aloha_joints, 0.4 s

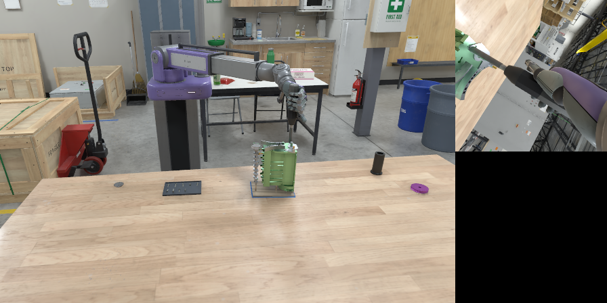R joints -43 89 238 -65 -44 -11, 790 461 323, 75 -58 -30, 59 81 -9, 0, tips 65 96 79, 21 44 89, 5 35 83, -11 32 77, -27 39 73. Torso joints 679. Base. Camera 1829 171 659, -91 7 -42, 8 100 -1
[-0.744, 1.558, 0.238, -1.141, -0.772, -0.197, 0.00, 0.065, 0.096, 0.079, 0.021, 0.044, 0.089, 0.005, 0.035, 0.083, -0.011, 0.032, 0.077, -0.027, 0.039, 0.073, 0.679, 0.000, 0.000, 0.000]

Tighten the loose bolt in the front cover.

[-0.745, 1.554, 0.238, -1.149, -0.772, -0.189, 0.00, 0.064, 0.095, 0.080, 0.021, 0.042, 0.084, 0.005, 0.034, 0.077, -0.011, 0.031, 0.073, -0.027, 0.039, 0.071, 0.679, 0.000, 0.000, 0.000]
